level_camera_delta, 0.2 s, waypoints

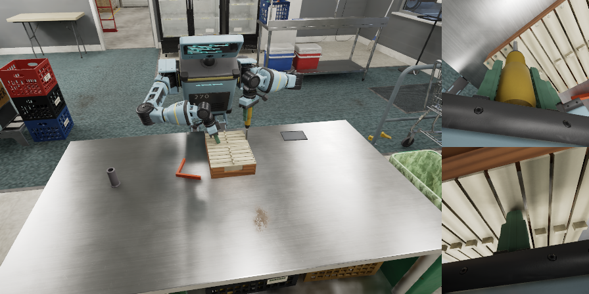R -16 829 1170, 34 94 3, -15 2 99, 0. L 144 690 1196, -1 100 0, -66 0 -75, 37. Base. Camera 1681, 0 60 80, 100 0 0

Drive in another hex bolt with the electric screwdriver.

R500504500501500502500 L501506499499501500490 B500500500
